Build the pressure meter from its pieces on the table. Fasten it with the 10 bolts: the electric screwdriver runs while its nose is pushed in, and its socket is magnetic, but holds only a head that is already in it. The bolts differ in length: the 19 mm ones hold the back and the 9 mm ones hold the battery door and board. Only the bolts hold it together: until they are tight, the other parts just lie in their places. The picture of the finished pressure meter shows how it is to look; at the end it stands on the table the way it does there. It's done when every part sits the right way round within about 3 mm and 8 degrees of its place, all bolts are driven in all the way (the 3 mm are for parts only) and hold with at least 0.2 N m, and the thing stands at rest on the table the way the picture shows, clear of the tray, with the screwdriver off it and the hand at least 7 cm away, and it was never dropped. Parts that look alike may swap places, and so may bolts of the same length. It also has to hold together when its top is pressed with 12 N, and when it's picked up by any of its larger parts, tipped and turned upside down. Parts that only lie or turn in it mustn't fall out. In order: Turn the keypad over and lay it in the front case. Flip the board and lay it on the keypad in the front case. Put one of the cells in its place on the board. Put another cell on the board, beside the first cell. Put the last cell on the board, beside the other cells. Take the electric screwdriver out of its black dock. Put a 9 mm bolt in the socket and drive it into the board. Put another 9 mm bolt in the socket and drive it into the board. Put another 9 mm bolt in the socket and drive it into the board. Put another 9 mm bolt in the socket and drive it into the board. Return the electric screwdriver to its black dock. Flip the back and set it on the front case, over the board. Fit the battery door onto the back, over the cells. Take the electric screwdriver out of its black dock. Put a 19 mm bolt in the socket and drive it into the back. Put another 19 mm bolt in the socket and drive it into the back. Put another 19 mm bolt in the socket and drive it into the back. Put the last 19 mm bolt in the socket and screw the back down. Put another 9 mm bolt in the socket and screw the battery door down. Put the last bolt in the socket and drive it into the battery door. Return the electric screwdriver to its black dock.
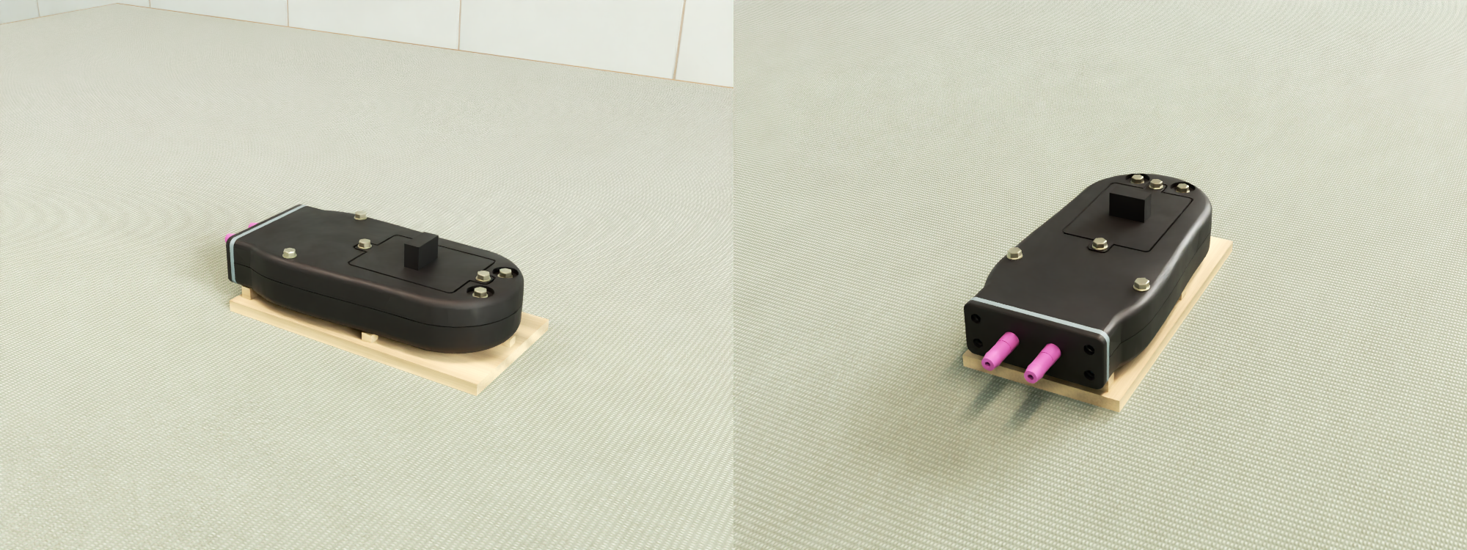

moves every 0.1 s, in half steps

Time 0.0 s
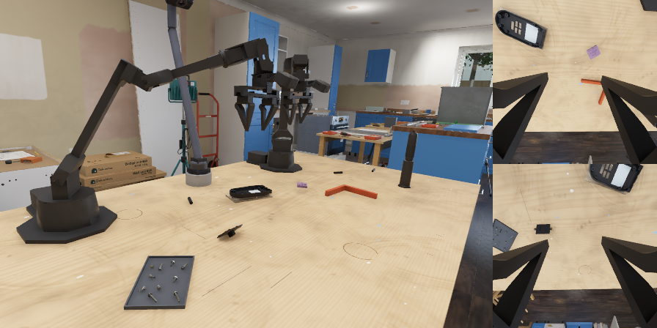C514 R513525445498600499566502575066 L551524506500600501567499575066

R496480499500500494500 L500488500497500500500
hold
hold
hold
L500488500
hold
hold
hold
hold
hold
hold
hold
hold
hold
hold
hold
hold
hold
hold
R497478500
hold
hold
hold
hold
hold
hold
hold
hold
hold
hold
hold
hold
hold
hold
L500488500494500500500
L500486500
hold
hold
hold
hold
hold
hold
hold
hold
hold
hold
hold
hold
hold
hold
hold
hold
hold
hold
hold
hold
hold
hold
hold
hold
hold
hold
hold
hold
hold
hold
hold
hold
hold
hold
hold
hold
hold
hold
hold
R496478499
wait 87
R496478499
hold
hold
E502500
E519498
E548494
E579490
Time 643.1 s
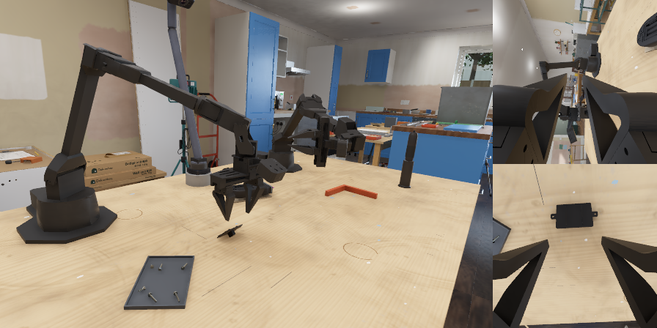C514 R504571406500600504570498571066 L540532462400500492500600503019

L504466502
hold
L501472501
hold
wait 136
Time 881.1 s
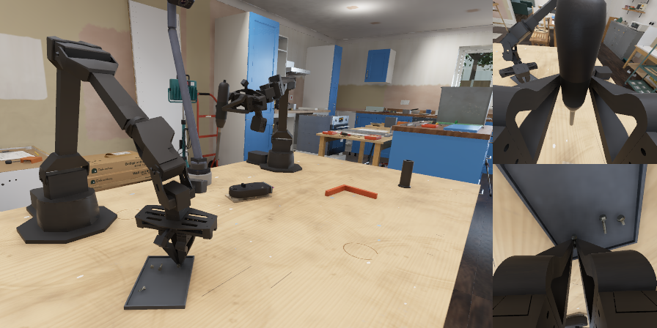C514 R477585379507597524404500527002 L488511456422527443439489578032

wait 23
R510470493
R512460492493500493500
R513444494493498493500
R514428498
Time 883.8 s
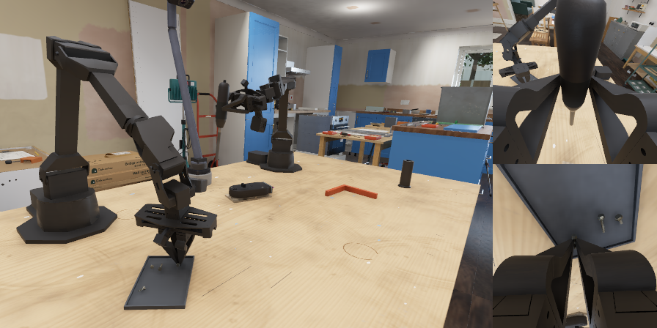C514 R477585379506597524404500527002 L488511456422527443439489578032

R512418513493494495500
R508414533493490501500
R499424565490482509500
R489438590485476516500
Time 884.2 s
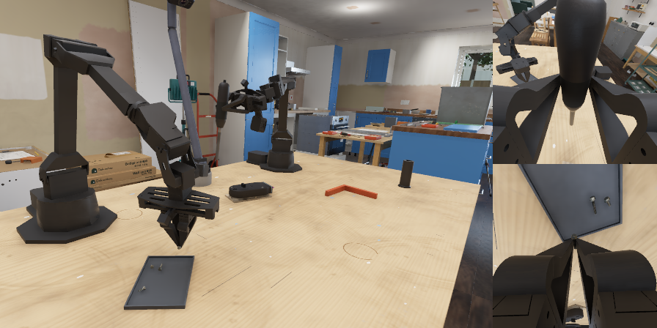C514 R476576384501597522403496523002 L488511456422527443439489578032

R480454607479470521500
R468468617475468523500
R460474614470466521500
R456474607466464519500
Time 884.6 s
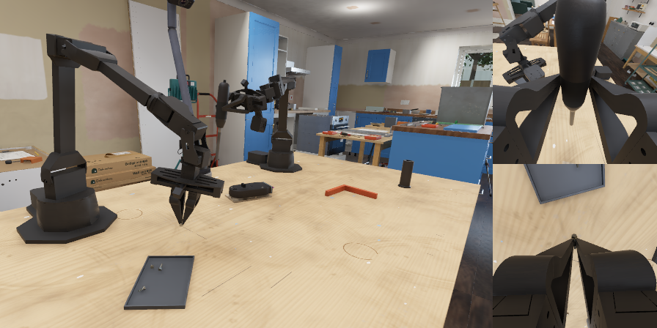C514 R472573400485598511402484509002 L488511456422527443439489578032

R452472596464464516500
R451470586461464511500
R450468577460464506500
R451468568459464502500
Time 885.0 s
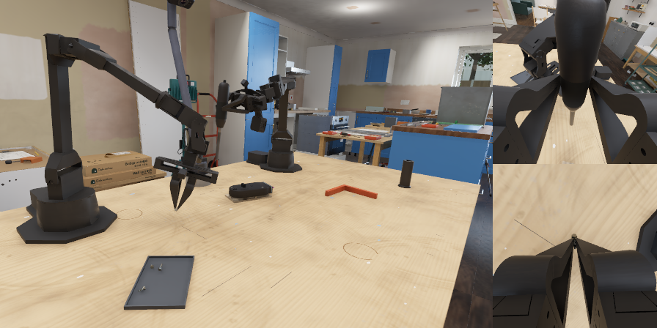C514 R465571414475596488403475496002 L488511456422527443439489578032

R451468562458464498500
R453470558456462493500
R454472554452460489500
R455474548450456486500
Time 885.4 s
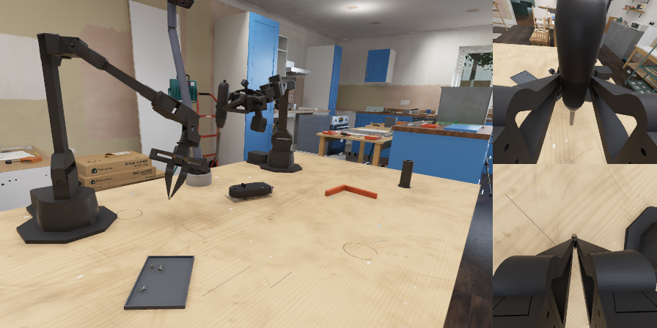C514 R458568422478591465405472486002 L488511456422527443439489578032

R458480546444452483500
R461482543443448478500
R469480544444444470500
R473478545445440463500
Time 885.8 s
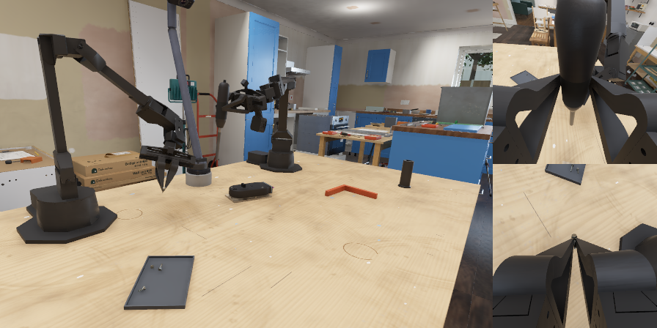C514 R451566430502575434408475469002 L488511456422527443439489578032

R480474553452436455500
R485468559458432449500
R495466569467434449500
R507464580477438451500
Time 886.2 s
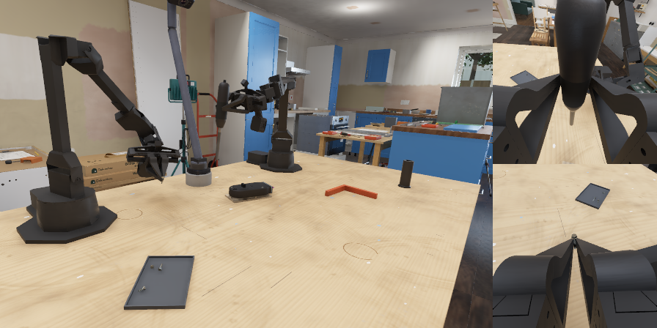C514 R448562439542553426418487444002 L488511456422527443439489578032

R527470591488450460500
R548476599496462471500
R576482601501476483500
R599488596
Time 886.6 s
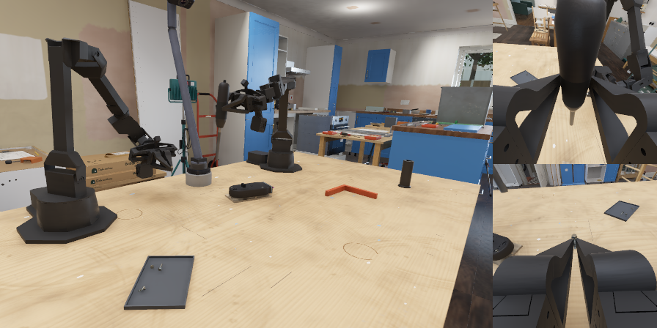C514 R454558453566540436431497427002 L488511456422527443439489578032

R617492583503494495500
R624494569503498495500
R621496548
R610496530
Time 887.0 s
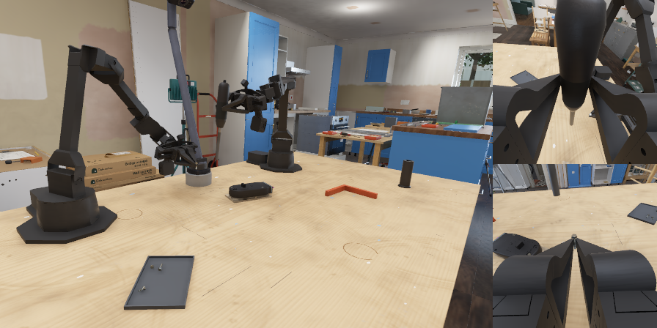C514 R471558464568539438433498426002 L488511456422527443439489578032

R593496508502500496500
R576496491
R556498479
R543498473499500499500
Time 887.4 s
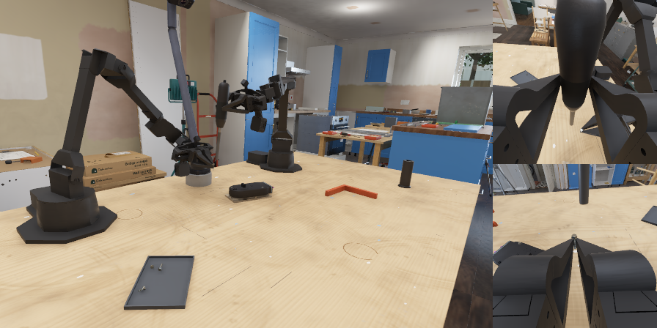C514 R482559464568538438433499426002 L488511456422527443439489578032

R531498475
R521500479
hold
R507498493
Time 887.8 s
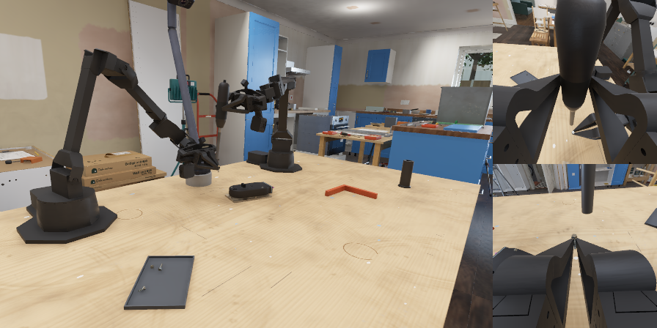C514 R486559460568538437432499426002 L488511456422527443439489578032

R504492499501498499500
R504486502503498497500
R504484502504498496500
R504482502
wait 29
L501454510
L505450514
L509448516493500507500
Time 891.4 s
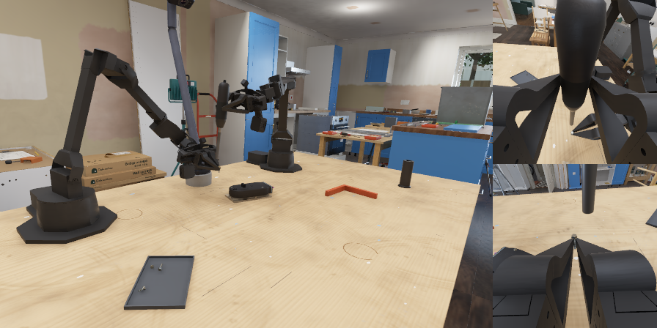C514 R487559460568538438433499426002 L488511456422527443439489578032

L513446521491500508500
L517446522491500511500
L523448523491500511500
L524446524492500512500
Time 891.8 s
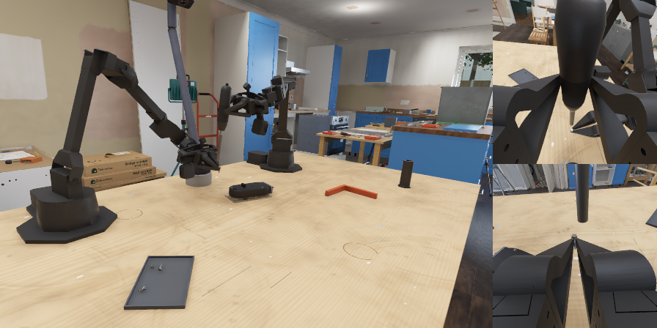C514 R487559460568538438433499426002 L490513457422526444439486578032

L524446524492500512500
L521448524492500512500
L517448522
L513446521
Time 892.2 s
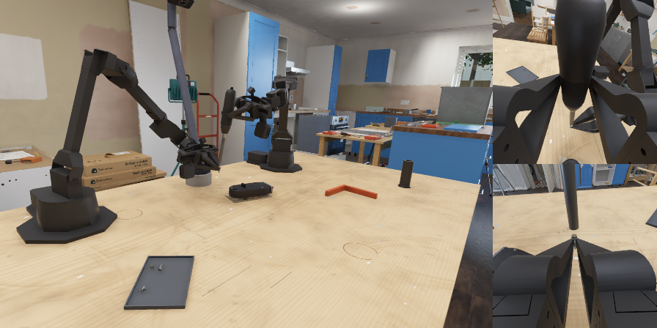C514 R487559460568538438433499426002 L492515457421525444440483578032

L509442519
L506440519
hold
hold
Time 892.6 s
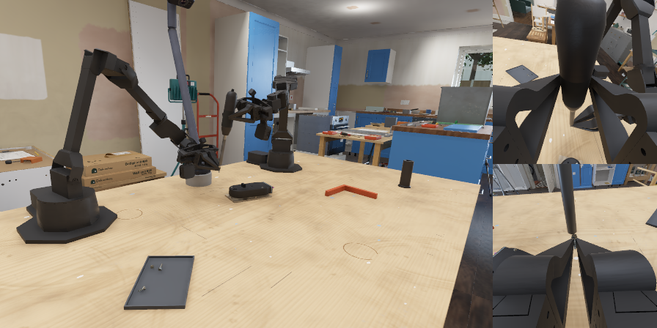C514 R487559460568538438433499426002 L493516458421524444440482578032

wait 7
L505434514
L505442512488498505500
L505450506491498505500
L505462503
L504474502496498504500
L504484499
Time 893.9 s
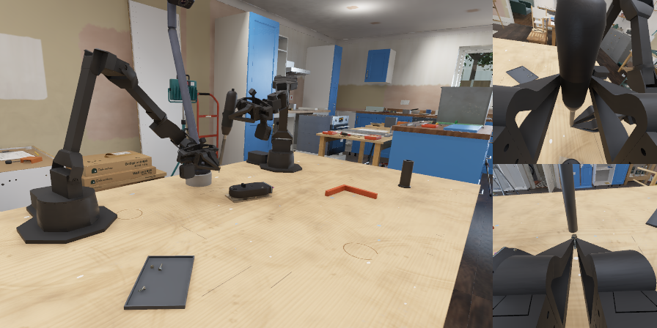C514 R487559460568538438433499426002 L493516458420524444440482578032

R505480503 L501496499499498501500
R505480503503500495500 L501500499500498503500
R507478502 L497500500501500501500
R507474502505496493500 L496488501499504501500
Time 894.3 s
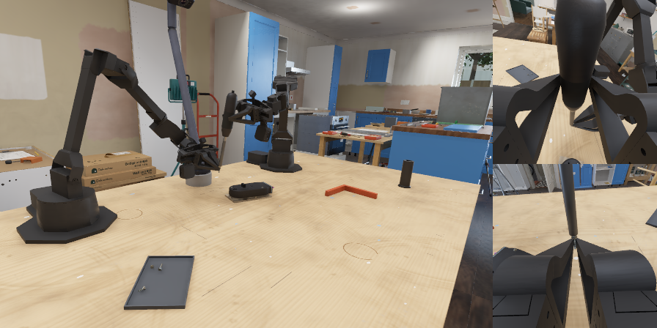C514 R487559460568539438433499426002 L493517457421524444440482578032

R507470502503492492500 L491482502496508501500
R507468499505482490500 L490482504493518501500
R507466496506472489500 L488480505490528501500
R509466498508462488500 L487480506489538502500
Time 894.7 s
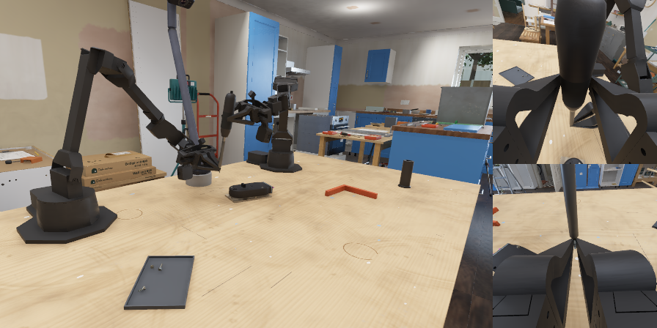C514 R487559459574538444440499420001 L492517458416524451447484583032

R509466498508456488500 L488480508489546502500
R507468499506452489500 L490480509489548502500
R507468499508450491500 L490480509489550502500
R508468500508448491500 L490480509489550502500
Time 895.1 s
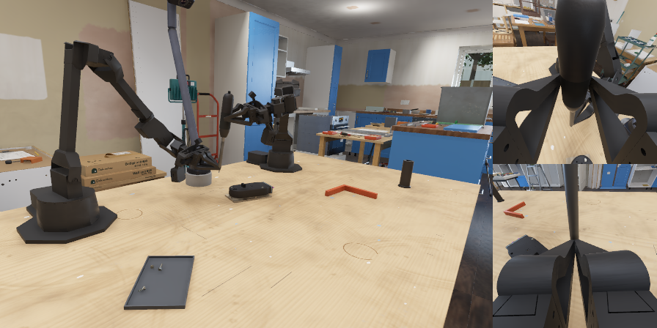C514 R488559460586537465461502408000 L490518459406522473470488595032

R507470499508450491500 L492480509487550501500
R506470500506452489500 L492480509487548501500
R506470500505456490500 L492480509487546501500
R504472502505464490500 L489482512490536498500
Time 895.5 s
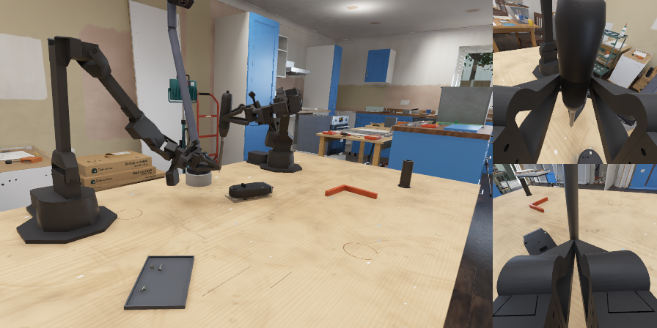C514 R489558459592536485482504402000 L489517460402521494492491599032

R503472500503474492500 L484480515490526495500
R501474499 L476478516491516492500
R500476494503494495500 L475472517492510491500
R500478492 L477452523490506495500
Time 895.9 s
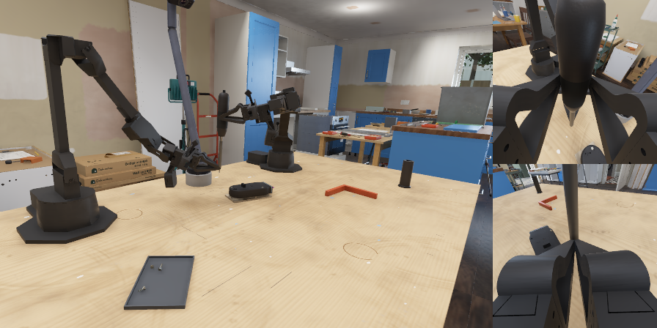C514 R489558460593535495494504400000 L487517461403526504502495600032

R502480490504502496500 L481430527489502499500
L487426528489502502500
R502480490 L489424526
hold
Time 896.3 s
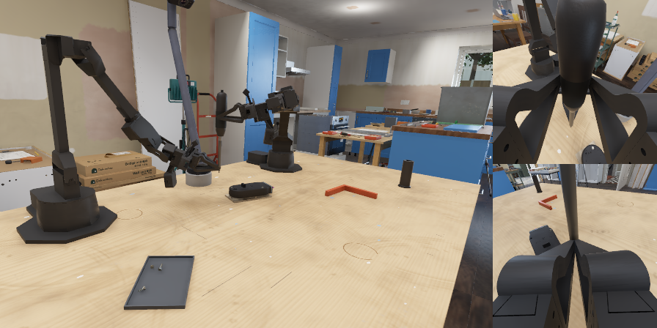C514 R489558459593536495494504400000 L486517461404527504503496600032

hold
hold
hold
hold
hold
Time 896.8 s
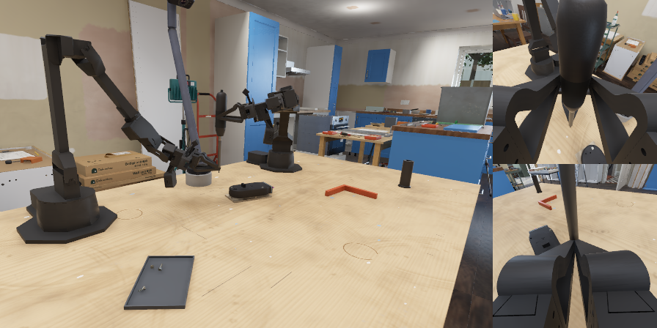C514 R489558459593536495493504400000 L486517462404527504503496600032

hold
hold
hold
hold
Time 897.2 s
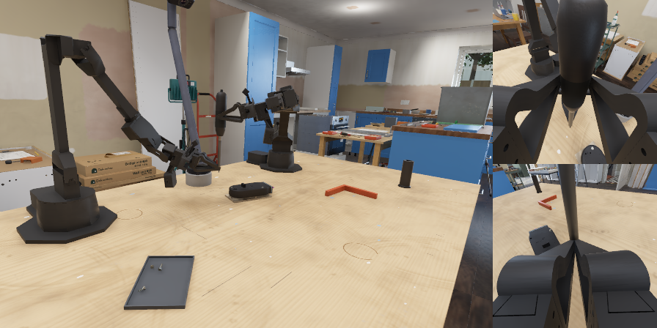C514 R489558459593536495493504400000 L486517462404527504503496600032

hold
hold
hold
hold
